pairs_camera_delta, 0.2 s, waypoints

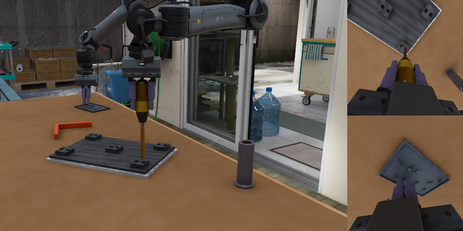R -401 -65 1666, 0 100 1, 99 0 11, 8. L -81 -29 940, -1 97 26, 100 -1 5, 36. Base. Camera 400, 1 -97 -26

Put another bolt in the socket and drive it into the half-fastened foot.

R: position x=+2 y=+7 z=-15 rotation rx=+1.7 ry=+2.3 rz=+2.1 grip=+1 | L: position x=+1 y=+6 z=-5 rotation rx=-0.1 ry=+0.0 rz=+0.0 grip=-10 | base forward=+0 left=+0 turn_left=+0.0
